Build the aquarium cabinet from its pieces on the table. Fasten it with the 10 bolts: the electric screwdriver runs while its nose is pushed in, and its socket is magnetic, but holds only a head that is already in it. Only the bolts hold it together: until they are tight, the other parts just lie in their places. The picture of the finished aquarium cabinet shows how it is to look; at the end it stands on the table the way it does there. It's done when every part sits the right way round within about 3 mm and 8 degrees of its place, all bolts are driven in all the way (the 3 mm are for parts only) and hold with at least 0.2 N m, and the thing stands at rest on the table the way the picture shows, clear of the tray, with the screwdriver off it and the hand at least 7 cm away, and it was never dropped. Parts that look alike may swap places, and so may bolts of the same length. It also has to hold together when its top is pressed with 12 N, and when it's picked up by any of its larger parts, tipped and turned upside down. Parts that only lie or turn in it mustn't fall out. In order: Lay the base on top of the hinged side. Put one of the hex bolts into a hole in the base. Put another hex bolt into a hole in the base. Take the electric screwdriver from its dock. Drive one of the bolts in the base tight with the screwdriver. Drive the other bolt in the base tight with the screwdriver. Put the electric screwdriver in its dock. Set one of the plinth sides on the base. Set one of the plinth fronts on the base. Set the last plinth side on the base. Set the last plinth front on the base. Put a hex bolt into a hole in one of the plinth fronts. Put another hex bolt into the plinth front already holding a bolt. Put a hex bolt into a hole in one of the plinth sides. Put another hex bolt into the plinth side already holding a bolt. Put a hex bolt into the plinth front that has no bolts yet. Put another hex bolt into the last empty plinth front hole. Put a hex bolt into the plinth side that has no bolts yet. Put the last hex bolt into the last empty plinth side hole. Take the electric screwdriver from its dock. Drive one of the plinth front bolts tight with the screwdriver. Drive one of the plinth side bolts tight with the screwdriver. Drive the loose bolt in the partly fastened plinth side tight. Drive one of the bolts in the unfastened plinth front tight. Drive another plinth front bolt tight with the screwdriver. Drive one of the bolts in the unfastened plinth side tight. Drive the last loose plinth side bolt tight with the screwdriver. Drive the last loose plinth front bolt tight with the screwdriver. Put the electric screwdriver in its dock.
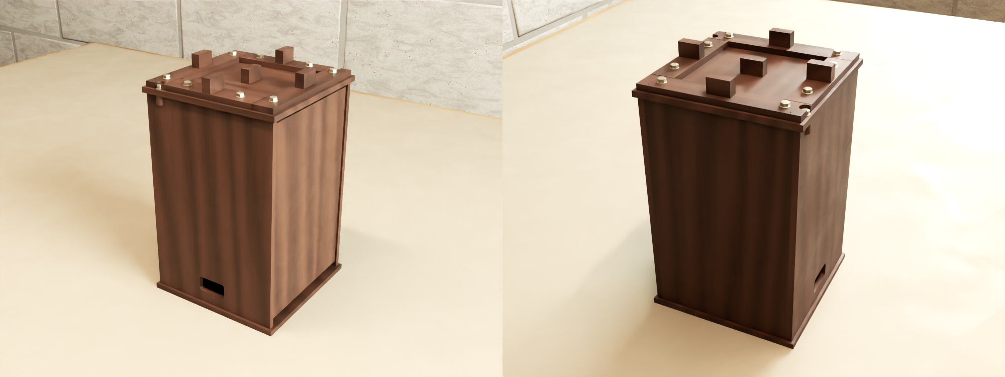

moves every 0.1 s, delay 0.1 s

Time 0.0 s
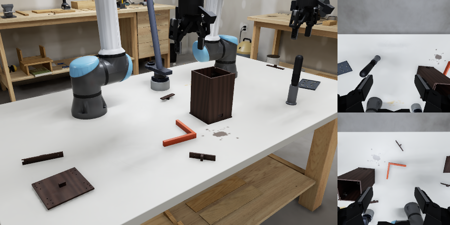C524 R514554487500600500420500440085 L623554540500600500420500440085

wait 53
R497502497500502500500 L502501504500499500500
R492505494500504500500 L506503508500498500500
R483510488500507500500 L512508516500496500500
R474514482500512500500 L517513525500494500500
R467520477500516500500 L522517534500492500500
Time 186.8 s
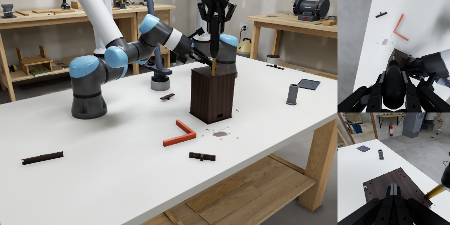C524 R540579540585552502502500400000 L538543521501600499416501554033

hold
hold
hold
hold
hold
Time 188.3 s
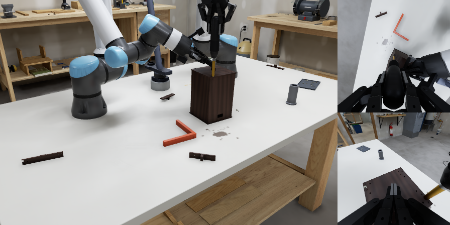C524 R540579540585552502502500400000 L538544521501600500416501554033

L500504500
L500505500
L500504500
hold
hold
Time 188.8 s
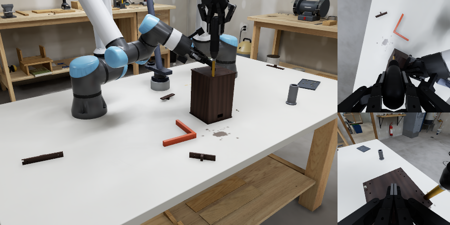C524 R540579540585552502502500400000 L538544521501600499416501554033

hold
hold
hold
hold
hold
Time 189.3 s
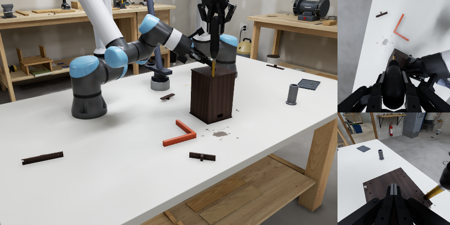C524 R540579540585552502502500400000 L538544521501600499416501554033

hold
hold
hold
hold
hold
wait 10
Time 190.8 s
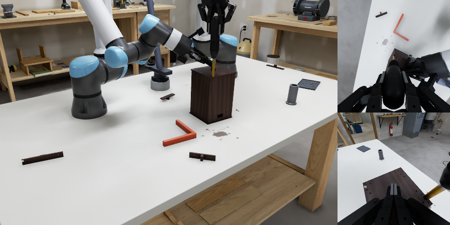C524 R540579540585552502502500400000 L538544521501600499416501554033

hold
hold
hold
hold
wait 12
L500501500
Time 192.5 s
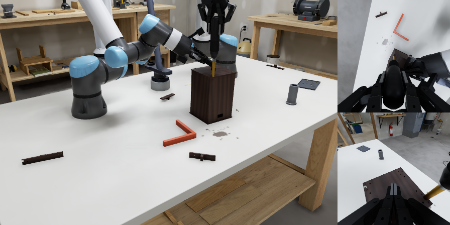C524 R540579540585552502502500400000 L538544521501600499416501554033

L500499500
L500497501
L500495501
L501492501
L502489501
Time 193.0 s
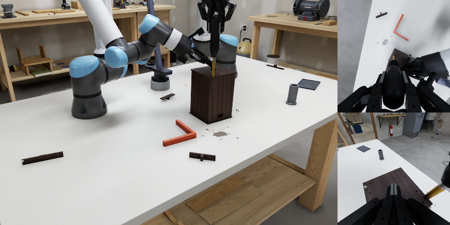C524 R540579540585552502502500400000 L538543521501600499416501555033

R500501500 L508488503500498500500
R501500500500500501514 L516486507500496500500
R501498500500500500508 L526485513500494500500
R500496500500500500500 L535487519500492500500
R498495500 L541491522500491500500
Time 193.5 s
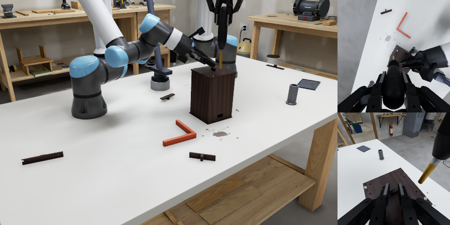C524 R540578540585553502502500400012 L547536525501600499413501549033

R495495500 L544495523500490500500
R489493501500499501500 L545501522500490500500
R484490503499498502500 L547504522500490499500
R478490510497495506500 L546506522500490499500
R473492518495491510500 L545508523500490499500
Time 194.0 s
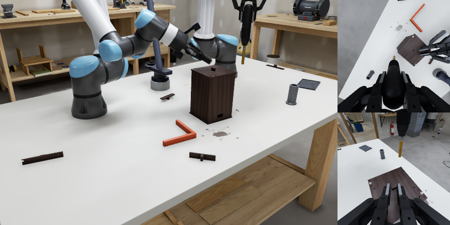C524 R535574541584554504505499400014 L572536537501600499405501531033

R467497526493486514500 L543511524500490499500
R463503532492483518530 L541514525500490499500
R461507534491481520500 L542517524500490499500
R463511532491481520500 L543519522501490499500
R464517530492482519500 L544520521501490500500
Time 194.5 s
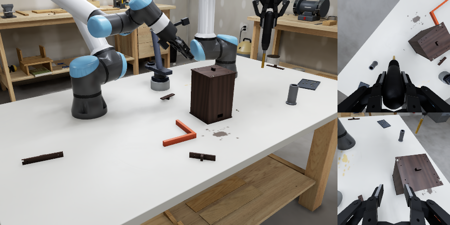C524 R516575557563576516535491407043 L595544550501600498401501513033

R466523529492483519500 L544519521500491500500
R468529527492484518500 L543518521500491499500
R471534524493485517500 L542518521500491499500
R474539521494486515500 L541518521500490499500
R477541519494488513500 L540517520500490499500
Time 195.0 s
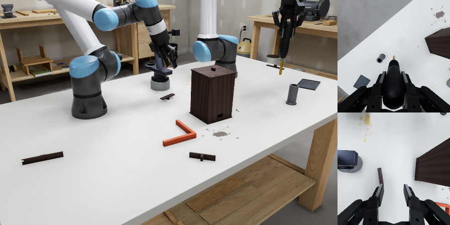C524 R499590571531593519563495423044 L619555561501600499400501495033

R481539516495490511500 L540517520500491499500
R487531512497493507500 L537516519500492500500
R493522509499496504500 L530516515501494500500
R497513505499498502500 L520516510501496499500
R499505502 L510512505500498499500
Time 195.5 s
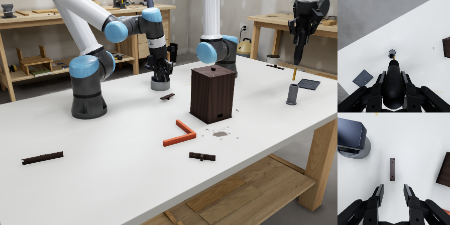C524 R492607578514598516574500432044 L638565570501600499402501481033

L503507502
L501502500
hold
hold
hold
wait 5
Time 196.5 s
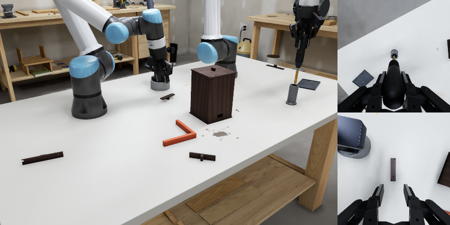C524 R492608579514598515574500433044 L639568571501600499402501479033

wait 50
R500501500 L500500500
R500504501 L499504500
R500510502500500500490 L499511501
R500519502 L499522501
R501527503 L499530501
R501531504 L499535500
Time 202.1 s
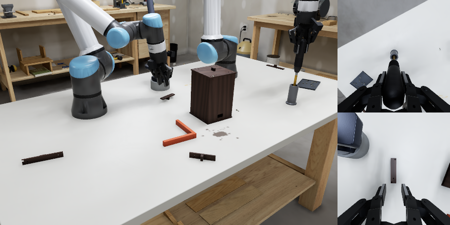C524 R492613579514598515574500433034 L639575571501600499402501479033

R501530504500500500500 L500533500
R500525502 L500526500
R501518501 L500516500
R501511500 L500508499
R501506500 L500505500
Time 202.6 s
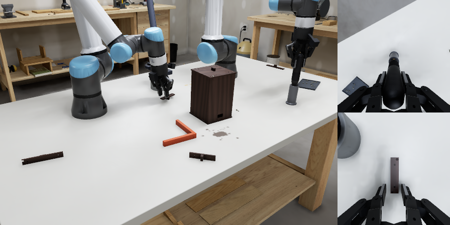C524 R492627581513598515574501433034 L639589571501600499402501479033

hold
hold
hold
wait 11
R500500500500500500466 L500500500500500500515
hold
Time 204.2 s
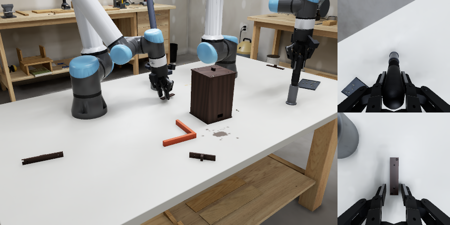C524 R492628581514598515574500433034 L639590571502600499402501479033

hold
hold
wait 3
L500497500
L501494500
L501486499
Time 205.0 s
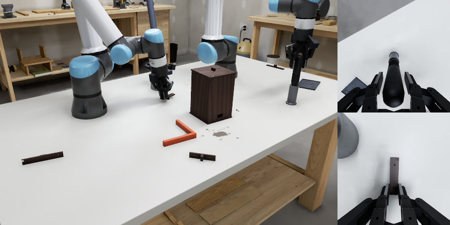C524 R492628581514598515574500433018 L639590571501600499402501479048

L501479499
L501472500
L501469501
L502473509500499500500
L504483519501498500500
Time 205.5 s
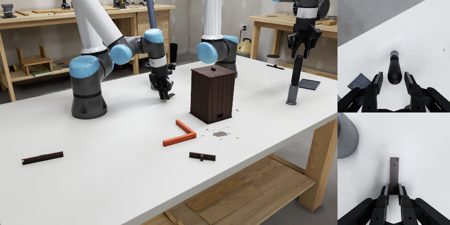C524 R492628581514598515574500433018 L640578571502600498402501479048

L506494530501497500500
L507503540500496501500
L508510547500496501500
L509513549501496500500
L510513552501495500500
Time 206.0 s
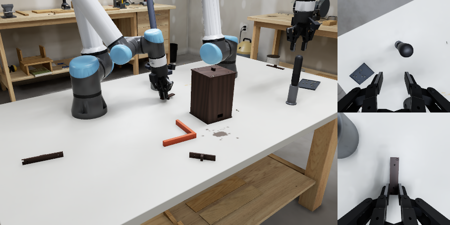C524 R492628581514598516574500433018 L643575589501600498403501474048

L511511552501495500496
L511512553501495500500
L511513553501495500500
L511514554501495500500
L512514553501495500500
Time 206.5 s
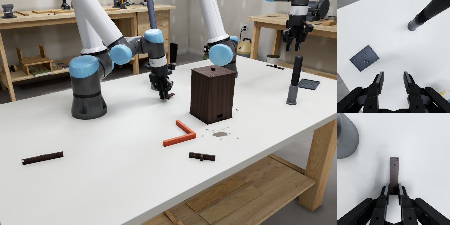C524 R492628581514598515574500433018 L649582617501600498406500465044

L511513552502496500500
L509512550502496500500
L508512552501495500500
L507512552501495500500
L509512551502495500500
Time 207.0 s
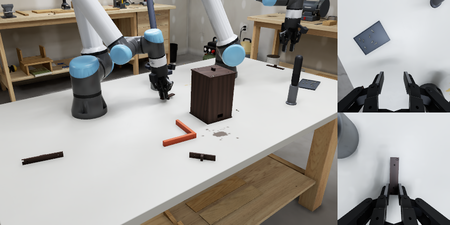C524 R492628581514598515574500433018 L655589645500600498410500457044

L512512550502495500500
L513512550501495500500
L512513552501495500500
L510512553502496500500
L509511554502496500500
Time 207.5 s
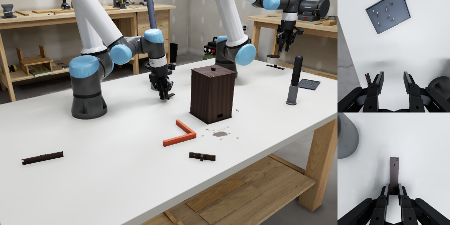C524 R492628581514598515574500433018 L661596672500600499414499449044

L509511553501495500500
L510513552501495500500
L509514549501495500500
L509514548502495500500
L508513543502496499500
